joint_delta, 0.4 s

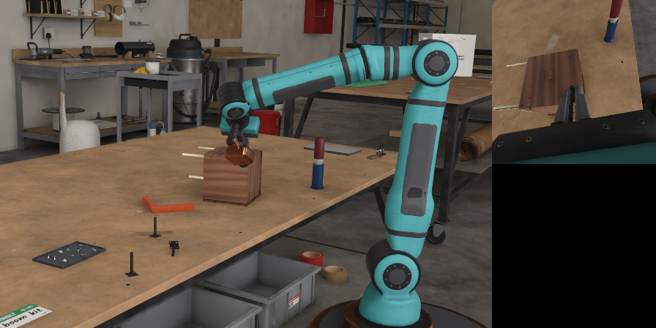R joints -30 -10 118 -47 86 -69, 528 81 197, 24 -70 -67, -95 -31 0, 6. Base. Camera -500 1740 555, 51 -83 -21, -85 -53 3

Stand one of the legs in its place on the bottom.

R500502499500500500494 B500500500
